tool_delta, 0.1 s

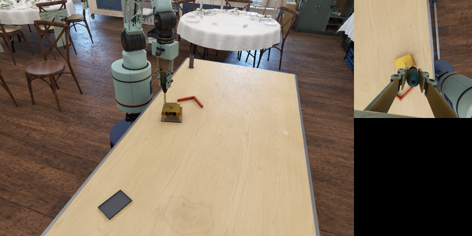R -53 639 1201, -1 100 1, -83 -1 55, 35. Base. Camera 867, 1 59 80, 100 -2 0

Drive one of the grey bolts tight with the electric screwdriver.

R500500503500500500465 B500500500
